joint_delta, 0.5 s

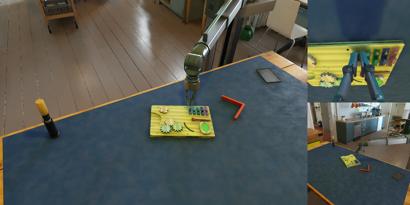R joints 58 81 245 245 7 -70 -31, 598 -815 51, 19 -10 -98, 47 88 0, 7. Torso joints 693. Base. Camera 1315 -1388 872, -66 33 -67, 45 89 0

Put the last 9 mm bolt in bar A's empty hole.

R500495500500500505499501 B500500500
